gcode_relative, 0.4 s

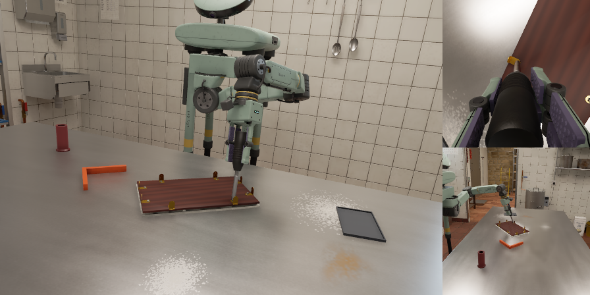R 680 274 130, 35 7 -94, -43 -88 -22, 34. Base. Camera 1494 492 403, -91 -30 -29, -34 94 8

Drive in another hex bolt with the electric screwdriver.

G91 G1 X-16.9 Y-3.3 Z-2.4 A1.2 B-8.4 C-0.3 S0.4
